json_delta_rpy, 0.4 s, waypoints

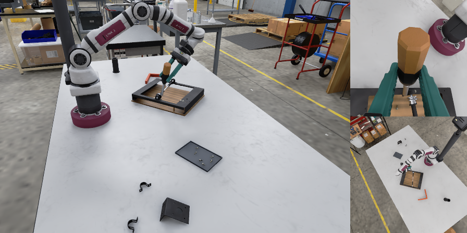R 342 -44 179, -71 -23 -67, -55 77 32, 30. Camera 53 -998 575, 29 81 -52, 94 -33 1

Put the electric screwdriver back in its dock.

{"arm": {"position": {"x": 0.3, "y": 27.4, "z": 16.6}, "rotation": {"roll": -11.6, "pitch": -0.5, "yaw": 7.2}, "grip": 0.00}}
